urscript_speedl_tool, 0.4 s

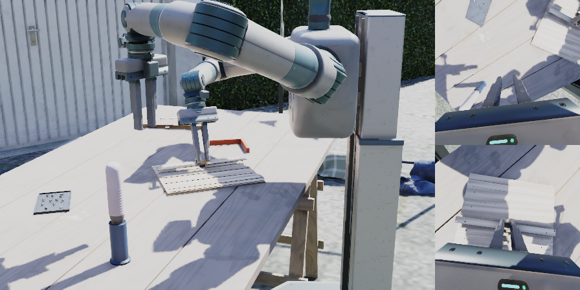R -56 570 1723, 13 91 -40, -96 0 -29, 17. L -188 349 1341, 0 100 1, 68 0 73, 32. Base. Camera 618, 0 29 96, 100 2 0

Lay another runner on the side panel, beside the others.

speedl(in_tool([-0.001, -0.001, 0.002, 0.00, 0.00, 0.00]), a=5) # right
rq_move(255) # right
speedl(in_tool([0.000, 0.000, 0.000, 0.00, 0.00, 0.00]), a=5) # left
rq_move(192) # left
set_base([0.000, 0.000, 0.000])
